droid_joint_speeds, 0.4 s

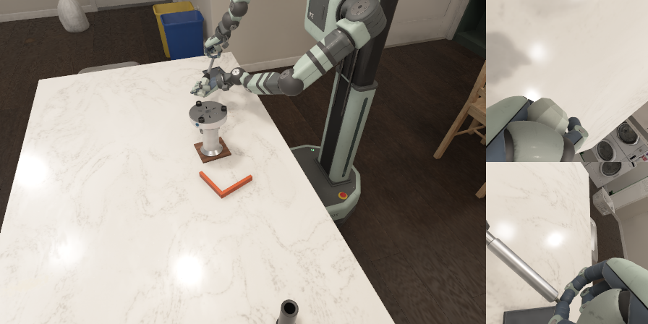R joints 129 -7 15 114 39 3 41, 477 -219 914, -15 -12 -98, 82 -57 -5, 0, tips 17 36 89, 17 47 91, 6 38 53, -8 36 47. L joints 52 5 82 69 -31 45 74, 617 -73 882, 93 -18 32, -27 24 93, 0, tips 31 -51 88, 17 -31 66, 4 -27 62, -7 -23 59. Torso joints 766. Base. Camera 745 1123 1613, -20 -68 -70, -96 29 -1

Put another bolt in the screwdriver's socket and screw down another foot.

[0.00, -0.01, 0.00, 0.00, 0.00, 0.00, 0.01, 0.99, 0.000, 0.000, 0.000, 0.000, 0.000, 0.000, 0.000, 0.000, 0.000, 0.000, 0.000, 0.000, 0.00, 0.01, 0.00, 0.01, 0.00, 0.00, 0.00, 1.00, 0.000, 0.000, 0.000, 0.000, 0.000, 0.000, 0.000, 0.000, 0.000, 0.001, 0.000, -0.002, 0.000, 0.000, 0.000, 0.000]
